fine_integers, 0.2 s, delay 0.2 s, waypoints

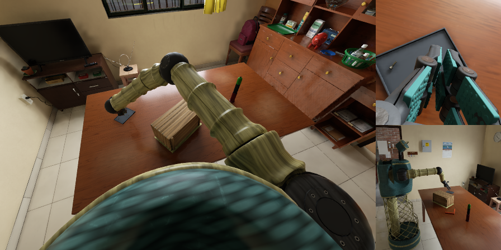R 903 256 89, 62 4 -78, 6 -100 0, 6. Base. Head -16 54. Camera 121 -21 820, 56 -17 -81, -28 -96 0
90265,25553,8863,-29399,-906,-10316,588,0,0,0,-2879,9421

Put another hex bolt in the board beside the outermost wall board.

89520,19516,16863,-30771,1658,-7139,48,-27,0,1,-2884,9425
